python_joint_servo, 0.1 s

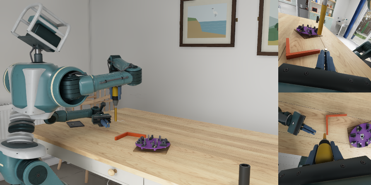R joints 96 18 -82 85 -85 100 44, 481 -40 244, 1 1 -100, 41 -91 0, 36. L joints 37 11 -24 58 102 -96 90, 472 26 71, -34 -92 -19, -94 34 2, 4. Torso joints 343. Base. Camera -783 -1405 543, 72 68 -14, 68 -73 0
right.servo_j([1.680, 0.316, -1.425, 1.483, -1.486, 1.751, 0.761])
right.gripper.move(0.036)
left.servo_j([0.653, 0.200, -0.425, 1.019, 1.780, -1.680, 1.574])
left.gripper.move(0.004)
torso.move(0.343)
base.move(0.000, 0.000, 0.000)

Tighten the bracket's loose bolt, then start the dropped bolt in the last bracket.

right.servo_j([1.710, 0.208, -1.431, 1.441, -1.459, 1.745, 0.832])
right.gripper.move(0.000)
left.servo_j([0.655, 0.205, -0.424, 1.045, 1.784, -1.680, 1.602])
left.gripper.move(0.000)
torso.move(0.340)
